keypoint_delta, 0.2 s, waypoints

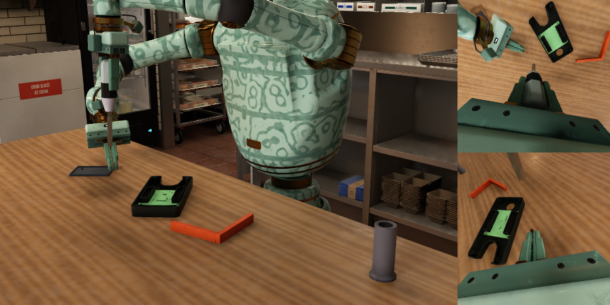R -303 429 1367, 23 65 -73, -96 3 -28, 2. L -283 213 1306, -5 100 -5, 60 -1 -80, 33. Base. Camera 1266, -1 28 96, 100 2 0

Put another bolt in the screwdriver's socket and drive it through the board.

R502498476527468490538467487 L492525505507502521516501502 B500500500
